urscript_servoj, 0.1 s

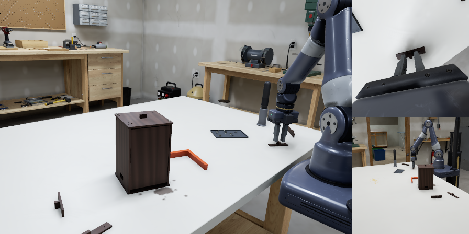R joints 34 26 117 0 37 -1, 317 -172 31, 0 0 -100, -55 -84 0, 22. Torso joints 405. Base. Camera -128 952 436, 65 -70 -29, -72 -69 6
servoj([0.5905, 0.4503, 2.0463, 0.0038, 0.6460, -0.0143])
rq_move(204)
set_torso([0.405])
set_base([0.000, 0.000, 0.0000])

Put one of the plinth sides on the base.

servoj([0.5886, 0.4783, 2.0508, 0.0040, 0.6136, -0.0123])
